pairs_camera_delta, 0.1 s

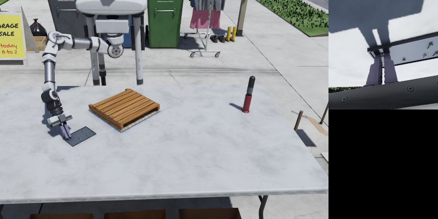R -507 138 1505, 38 92 11, 70 -36 62, 6. Base. Camera 1727, 2 -84 -54

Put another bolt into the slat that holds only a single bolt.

position x=+6 y=-20 z=-2 rotation rx=-3.3 ry=-8.7 rz=-2.0 grip=-6 | base forward=+0 left=+0 turn_left=+0.0
